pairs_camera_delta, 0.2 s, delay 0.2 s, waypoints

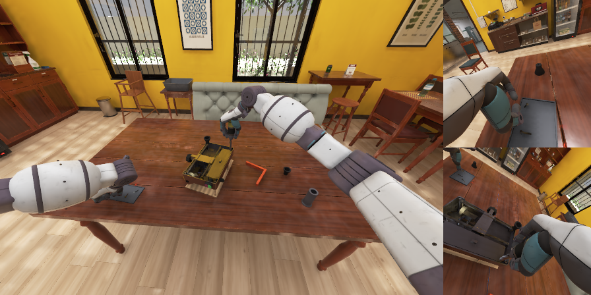R 49 -70 807, 11 75 66, -86 -26 43, 22, tips 21 31 152, 33 75 154, 9 73 154. L -539 241 721, -18 63 75, 92 -17 36, 3, tips 24 -42 133, 27 -75 135, 8 -55 93. Base. Head 0 38. Camera 664, 0 -79 -62

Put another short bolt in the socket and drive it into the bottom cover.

R: position x=-1 y=+0 z=+0 rotation rx=-0.1 ry=+0.0 rz=+0.0 grip=-16 thumb thumb_x=+4 thumb_y=+21 thumb_z=-6 index index_x=-3 index_y=-14 index_z=-5 middle middle_x=+0 middle_y=-4 middle_z=-2 | L: position x=+0 y=+0 z=-1 rotation rx=+0.3 ry=+0.5 rz=+0.3 grip=-1 thumb thumb_x=+0 thumb_y=+0 thumb_z=+0 index index_x=+0 index_y=+0 index_z=+0 middle middle_x=+0 middle_y=+1 middle_z=-1 | base forward=+0 left=+0 turn_left=+0.0 | head pan=-0.1 tilt=+0.1
